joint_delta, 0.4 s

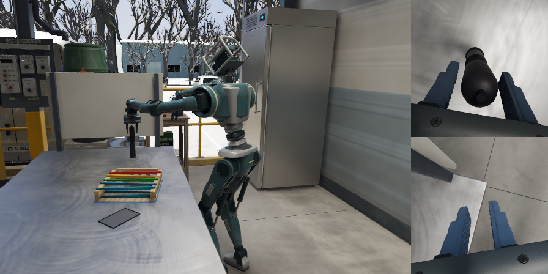R joints 104 21 -119 71 -90 63 65, 637 -156 992, 36 -10 -93, -22 -97 1, 24. L joints 78 17 -67 35 -108 78 -16, 684 222 946, 21 -12 -97, -50 -87 0, 50. Torso joints 427. Base. Camera -985 1532 1387, 60 -77 -22, -79 -61 1

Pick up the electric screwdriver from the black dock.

L495479498458500479480500
